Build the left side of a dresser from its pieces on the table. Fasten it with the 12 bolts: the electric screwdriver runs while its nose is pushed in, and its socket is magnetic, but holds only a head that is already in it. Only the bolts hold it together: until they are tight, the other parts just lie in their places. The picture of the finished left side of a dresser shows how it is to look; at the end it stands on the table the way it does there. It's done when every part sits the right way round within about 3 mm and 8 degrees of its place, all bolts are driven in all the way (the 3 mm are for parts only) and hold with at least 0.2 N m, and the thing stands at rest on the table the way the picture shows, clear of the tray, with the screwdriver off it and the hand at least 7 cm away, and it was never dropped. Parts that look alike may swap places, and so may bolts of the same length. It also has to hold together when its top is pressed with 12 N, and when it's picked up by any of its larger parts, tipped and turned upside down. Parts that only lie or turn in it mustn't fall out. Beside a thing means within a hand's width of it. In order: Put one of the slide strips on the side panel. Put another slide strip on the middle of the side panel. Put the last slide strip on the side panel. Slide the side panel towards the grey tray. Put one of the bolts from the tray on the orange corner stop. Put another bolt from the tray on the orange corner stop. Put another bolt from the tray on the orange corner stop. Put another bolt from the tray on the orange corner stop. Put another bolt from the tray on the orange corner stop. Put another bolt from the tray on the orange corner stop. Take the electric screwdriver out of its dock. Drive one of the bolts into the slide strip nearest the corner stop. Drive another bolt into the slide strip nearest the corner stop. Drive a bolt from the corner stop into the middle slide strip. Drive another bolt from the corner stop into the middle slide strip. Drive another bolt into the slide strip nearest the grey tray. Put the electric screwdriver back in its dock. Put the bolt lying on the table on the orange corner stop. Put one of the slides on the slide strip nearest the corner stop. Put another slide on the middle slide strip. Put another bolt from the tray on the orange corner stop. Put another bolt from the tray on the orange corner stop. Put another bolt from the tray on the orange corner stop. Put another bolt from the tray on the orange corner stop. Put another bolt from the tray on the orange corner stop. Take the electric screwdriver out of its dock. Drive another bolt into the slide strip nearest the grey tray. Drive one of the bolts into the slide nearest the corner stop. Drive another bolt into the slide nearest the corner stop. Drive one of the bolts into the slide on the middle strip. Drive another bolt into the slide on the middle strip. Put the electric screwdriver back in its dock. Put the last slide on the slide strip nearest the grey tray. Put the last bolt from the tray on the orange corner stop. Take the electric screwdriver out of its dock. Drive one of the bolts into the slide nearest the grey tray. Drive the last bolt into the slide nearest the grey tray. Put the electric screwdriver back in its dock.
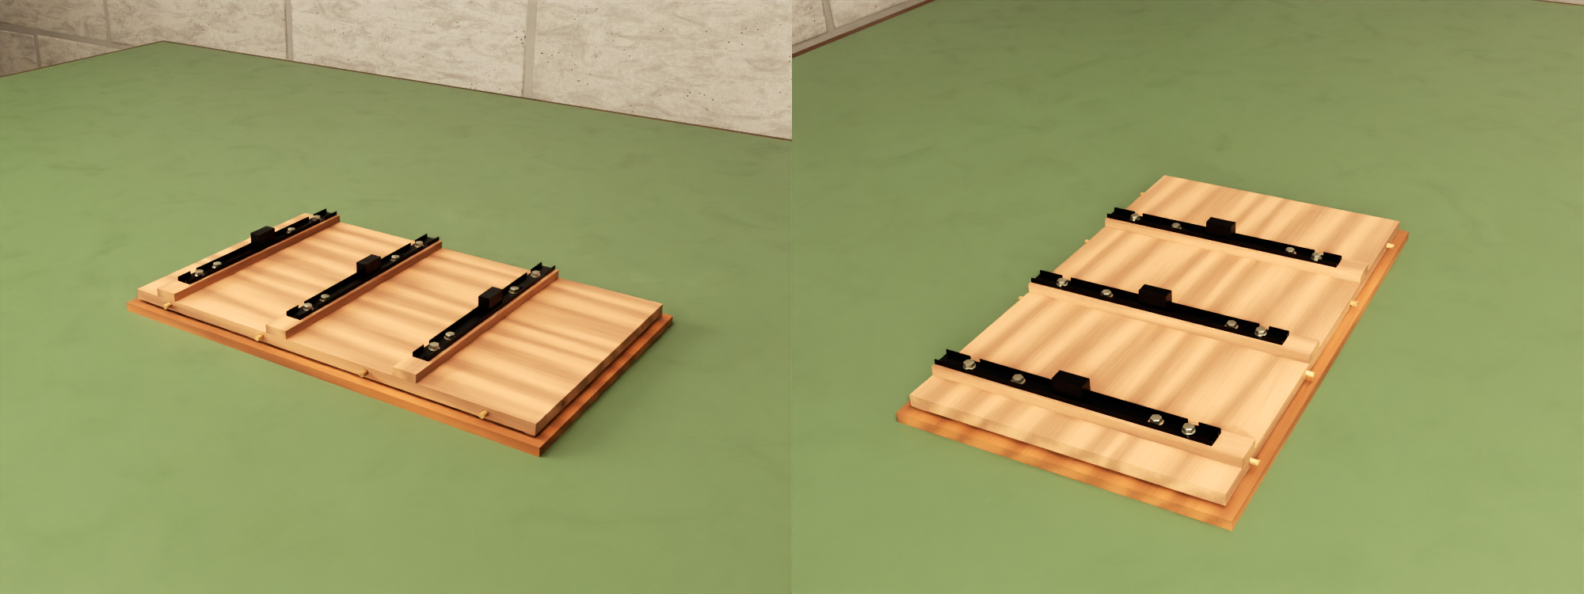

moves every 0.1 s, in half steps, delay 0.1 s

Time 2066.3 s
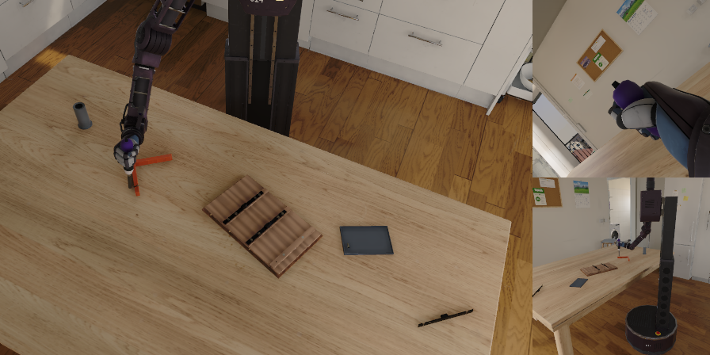C552 R426756459565492424425477438000t531552587i516529563m504527562r493524558l482524554e431719546

Rr499511485
hold
hold
hold
hold
hold
hold
hold
hold
Rm500512486
hold
hold
hold
hold
hold
hold
hold
Rr498511485
hold
hold
Rr499511485
hold
hold
hold
hold
hold
hold
hold
hold
Rr500511485
hold
hold
hold
hold
hold
Ri502509479r499511485
Rl501509485
hold
Ri501509479
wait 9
Ri500509479
hold
hold
Rr498511485
hold
hold
Rl501509486
Rt497510494i501509479r499511485
hold
hold
hold
hold
hold
Rr500511485
hold
hold
hold
hold
R502500500
R504502500t498510494
R504504502
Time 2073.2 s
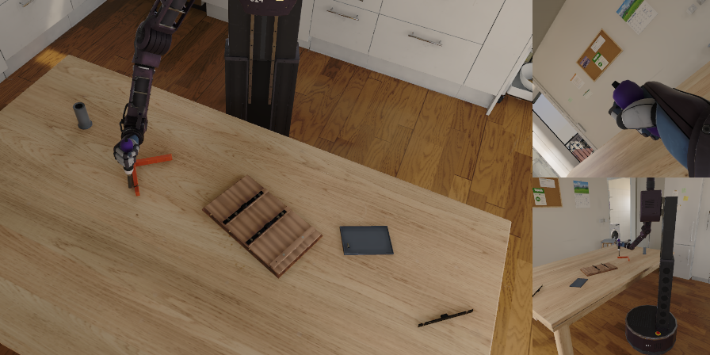C552 R426756459565492424425477438000t530552587i516529563m505527562r493523558l482524554e431718546

R504506502
R504506502
R504504500
R504504502r499511485
hold
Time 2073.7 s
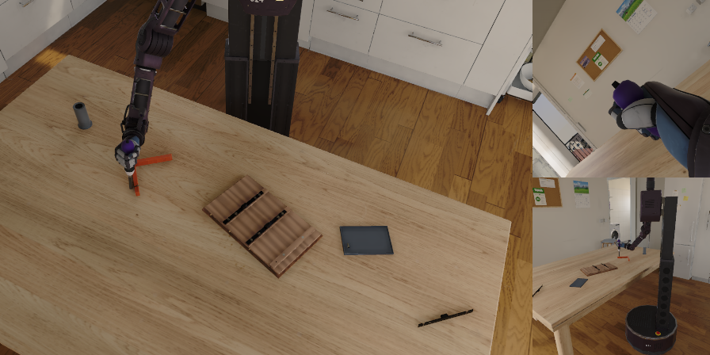C552 R427758459565492424425477438000t530552587i516529563m505527562r493523558l482524554e432719544

hold
R502498500
hold
hold
hold
Ri502509479
hold
hold
Rt498510494
Ri501509479
hold
Rt498510494
hold
hold
hold
Rl502510486
hold
hold
Ri500509479
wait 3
R504498500r498511486
R508500503l501509485
R510500503
Ri501509479
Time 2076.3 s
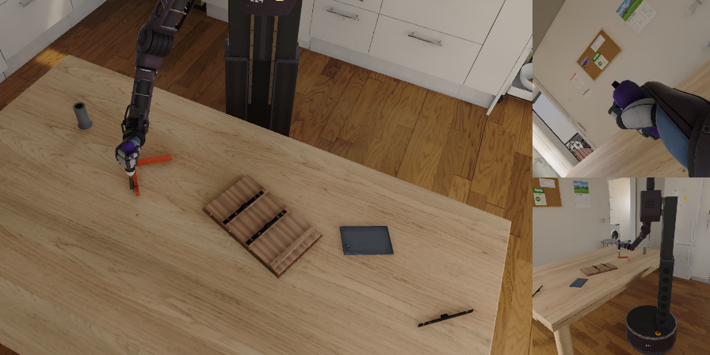C552 R427758459565492424425477438000t531552587i516529563m505527562r492523558l482525554e432719544

hold
hold
Rr499511485
hold
hold
Rr500511485
hold
hold
hold
hold
hold
hold
hold
hold
Rl501509486
hold
hold
hold
hold
hold
hold
Rr499511485
Rt497510494
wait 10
Rt498510494i502509479
hold
hold
hold
Ri501509479
hold
Rr498511486
hold
hold
hold
hold
Rr499511485
R496494500
R490488497
R486474497
R488458497i500509479r500511485
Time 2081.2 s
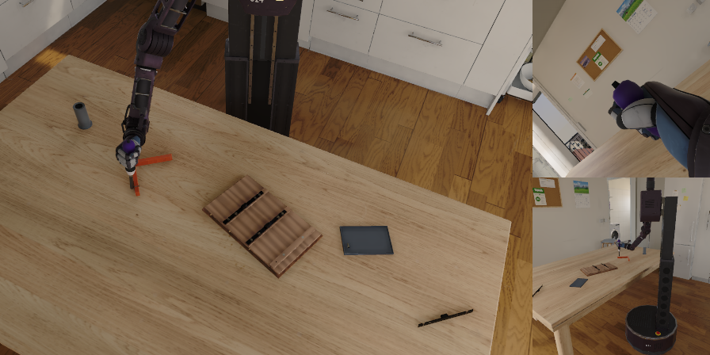C552 R427757459565492424425477438000t531552587i517529563m505527562r492523558l482525554e432719545

R492446499
R496444500l501509485
R498450498
R498458498
R500472498
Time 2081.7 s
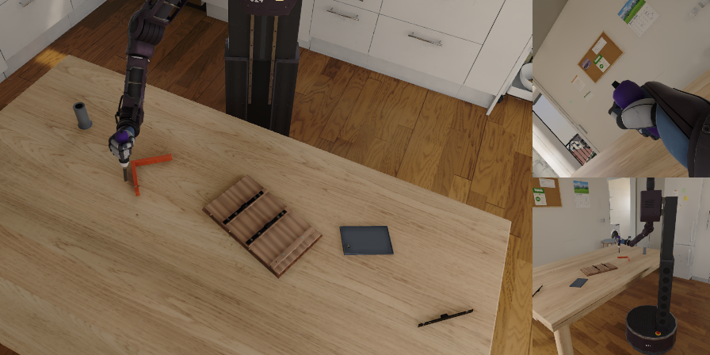C552 R424747459565492424425477438000t531552587i516529563m505527562r493524558l482524554e424714553

Rt498510494i501509479
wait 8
Rr499511485
hold
hold
hold
hold
R502484500
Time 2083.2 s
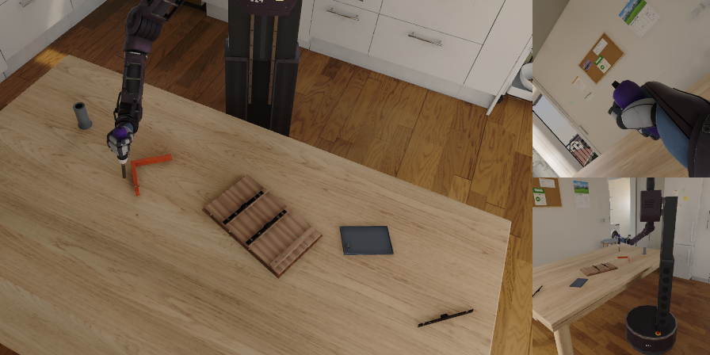C552 R424743458565492424425477438000t531552587i516529563m505527562r493524558l482524554e423713555

R504468500
R502454500
R504450502
R502452502
R502460500
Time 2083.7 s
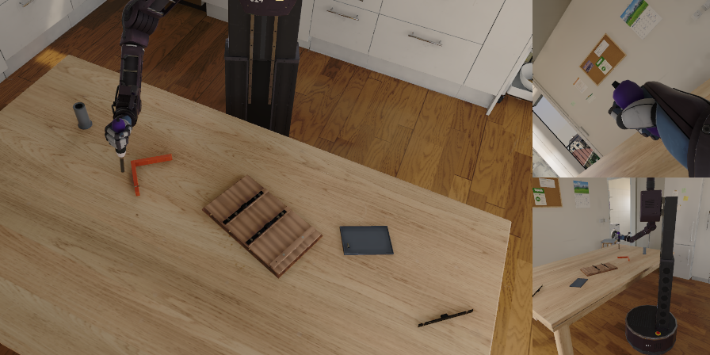C552 R424735458565492424425477438000t531552587i516529563m505527562r493524558l482524554e420710559

R502476500
hold
R502496500
hold
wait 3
B498496495
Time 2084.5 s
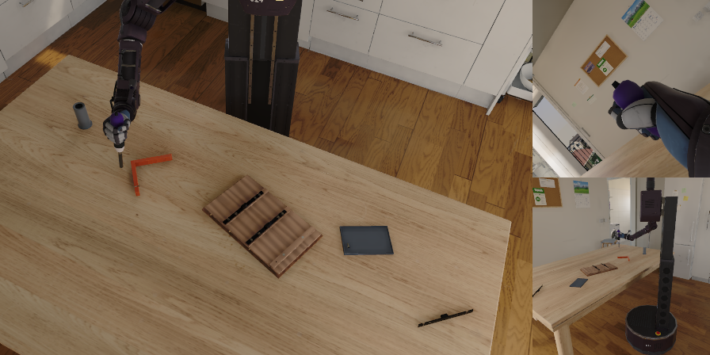C552 R424731459565492424425477438000t531552587i516529563m505527562r493524558l482524554e418708561

Rr498511485 B493488486
B486477474
Ri502509479 B480467463
B475458452
B471452445
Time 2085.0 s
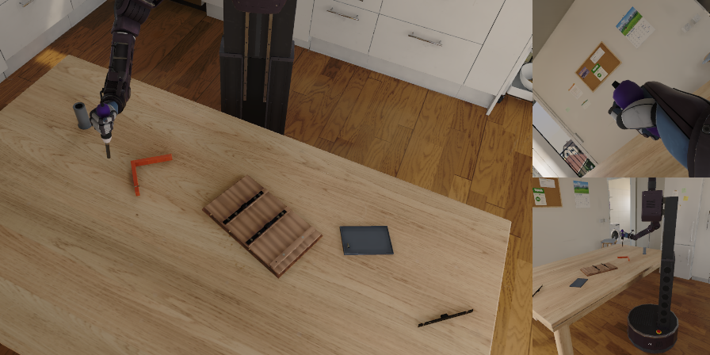C552 R409731469560492420421477443000t531552587i516529563m505527562r492523558l482524554e409708572

B467447439
Ri501509479r499511486 B466446438
B466446438
B468449441
B470453445
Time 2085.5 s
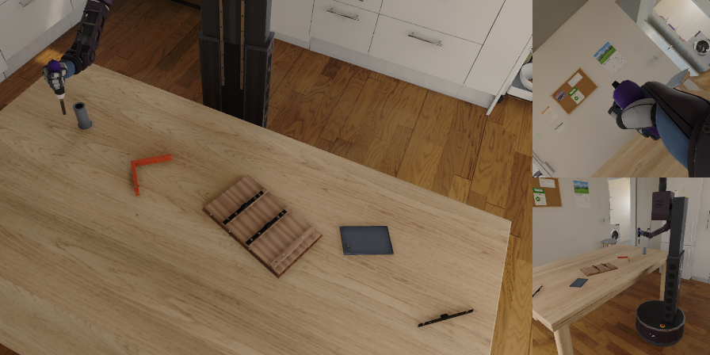C552 R363731512541492409411477461000t531552587i517529563m505527562r492523558l482524554e386708612

Rr500511485 B475459452
B480466461
B486476473
B492486485
R505498492
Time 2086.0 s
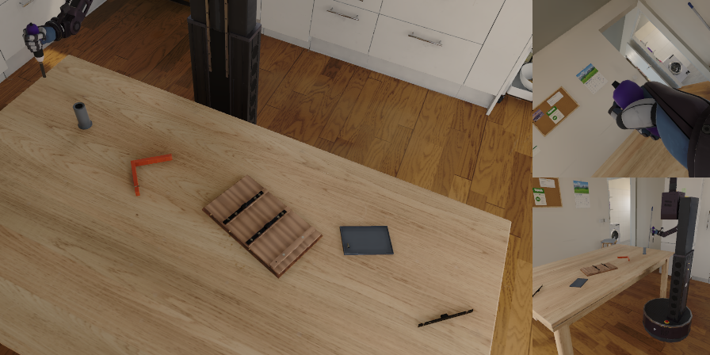C552 R337731550527492404406477476000t531552587i517529563m505527562r493524558l482524554e375708645

hold
Ri500509479
hold
hold
hold
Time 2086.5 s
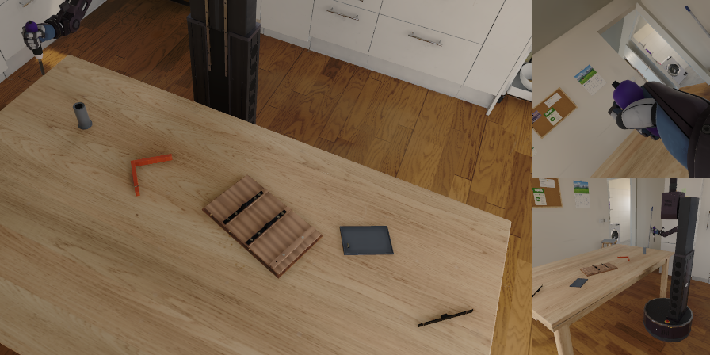C552 R336731551526492404406477477000t531552587i516529563m505527562r493524558l482524554e374708646

hold
Rm500513487
Rl502510486
Ri501509479
hold
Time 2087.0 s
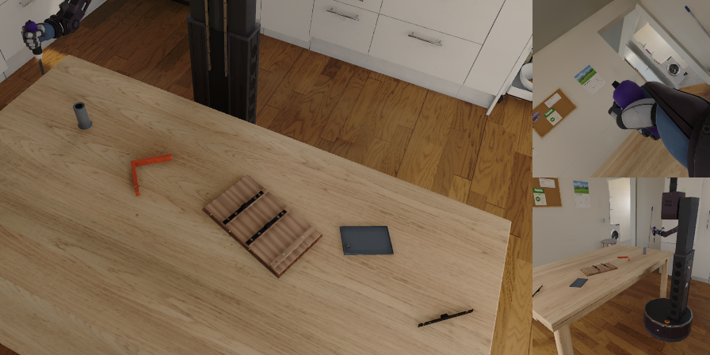C552 R335731551526492404405477477000t531552587i516529563m505527562r493524558l482525554e374708646

Rm500512486
Rr499511486
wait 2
R504498498l501509486
R513498489
R526498476500500498500
R543496461500500496500
R558496450500500494500
